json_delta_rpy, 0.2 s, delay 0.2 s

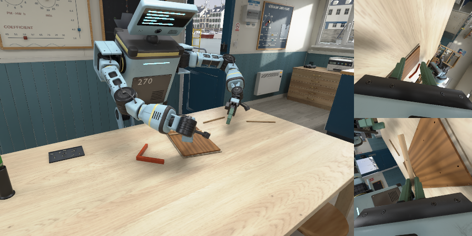R 511 -13 864, -62 61 -50, 35 -35 -87, 10. L 493 282 861, 42 -73 -54, 42 -37 83, 40. Base. Camera 1265 -634 1321, -76 54 -37, 57 82 3

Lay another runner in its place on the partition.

{"right": {"position": {"x": 6.7, "y": 3.3, "z": -5.2}, "rotation": {"roll": -4.6, "pitch": -5.4, "yaw": 3.3}, "grip": 0.00}, "left": {"position": {"x": -0.8, "y": 50.1, "z": -5.9}, "rotation": {"roll": 5.6, "pitch": 4.9, "yaw": 1.7}}}
